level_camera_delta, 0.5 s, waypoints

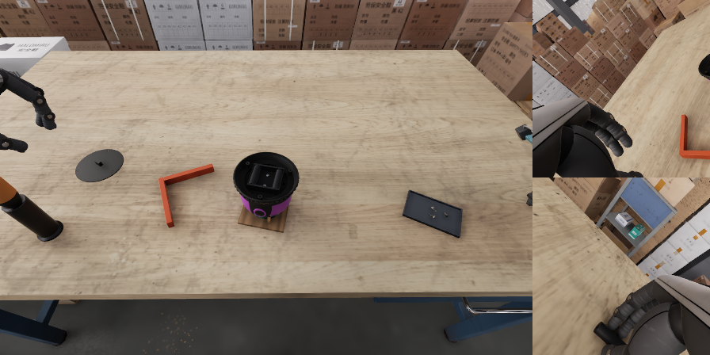R 620 482 338, 0 100 0, 100 0 4, 18, tips 15 30 124, 24 62 126, 6 63 125. L -340 244 292, 9 98 18, -42 20 -89, 30, tips 15 -24 124, 24 -69 125, 7 -69 125. Base. Head 0 50. Camera 497, 0 77 64, 100 0 0

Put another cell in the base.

R500500500500500500482t500503500i500493500m500492500 L500500500500500500501t500500500i500500500m500500500
